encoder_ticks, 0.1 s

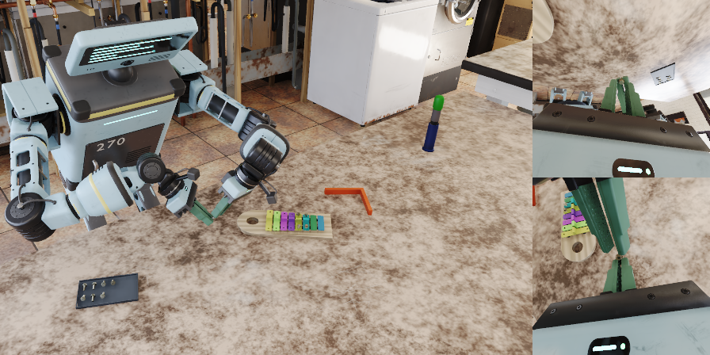R joints 99 24 -66 108 -125 70 27, 557 23 118, 43 51 -74, 77 -64 0, 4. L joints 111 13 -60 60 101 -104 70, 575 46 145, -36 -43 -83, 41 -87 27, 16. Torso joints 323. Base. Camera 1482 -535 915, -66 54 -53, 62 78 3
3179,2322,1292,3276,621,2847,2354,4,3308,2201,1365,2729,3193,865,2843,16,323,0,0,2048

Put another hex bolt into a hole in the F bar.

3180,2323,1292,3276,622,2848,2354,0,3304,2201,1364,2733,3191,869,2845,16,323,0,0,2048
